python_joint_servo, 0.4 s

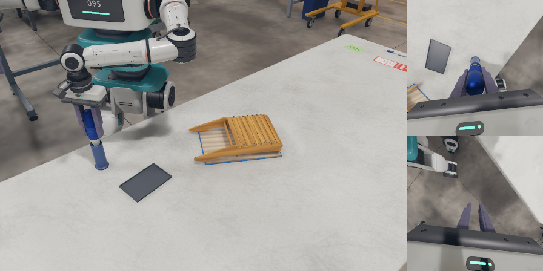R joints 84 65 -64 121 -81 109 -33, 369 -290 271, 0 0 -100, 100 0 0, 22. L joints 85 26 -89 94 -94 89 -112, 469 89 150, 0 0 -100, 0 -100 0, 37. Torso joints 370. Base. Camera 1202 613 809, -76 -17 -63, -21 98 0
right.servo_j([1.473, 1.131, -1.119, 2.106, -1.415, 1.907, -0.577])
right.gripper.move(0.022)
left.servo_j([1.492, 0.457, -1.547, 1.643, -1.648, 1.560, -1.957])
left.gripper.move(0.037)
torso.move(0.370)
base.move(0.000, 0.000, 0.000)

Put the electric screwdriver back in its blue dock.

left.servo_j([1.490, 0.455, -1.550, 1.642, -1.652, 1.561, -1.956])
left.gripper.move(0.062)
